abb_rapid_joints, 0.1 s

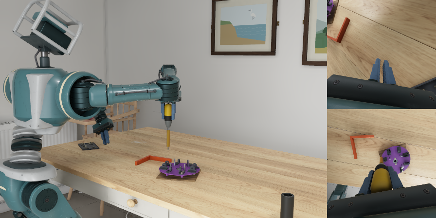R joints 93 40 -82 86 -88 101 21, 520 -218 249, 0 0 -100, 41 -91 0, 36. L joints 53 34 -44 55 90 -98 29, 520 241 57, -24 -57 -79, -37 80 -47, 9. Torso joints 368. Base. Camera -783 -1405 543, 72 68 -14, 68 -73 0
T_ROB_R: MoveAbsJ [93.3,40.4,-81.6,85.6,-88.2,100.5,21.0], vmax, fine, tool0;
T_ROB_R: g_MoveTo 35.8;
T_ROB_L: MoveAbsJ [53.0,34.0,-44.2,55.2,90.2,-97.8,29.4], vmax, fine, tool0;
T_ROB_L: g_MoveTo 8.7;
Set_torso [368.5];
Set_base [0.0,0.0,0.0];

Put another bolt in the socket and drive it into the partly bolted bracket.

T_ROB_R: MoveAbsJ [93.0,44.7,-81.6,82.2,-89.2,100.7,13.3], vmax, fine, tool0;
T_ROB_R: g_MoveTo 0.0;
T_ROB_L: MoveAbsJ [55.3,36.7,-47.0,54.4,83.4,-96.7,14.4], vmax, fine, tool0;
T_ROB_L: g_MoveTo 9.4;
Set_base [0.0,-0.1,0.0];
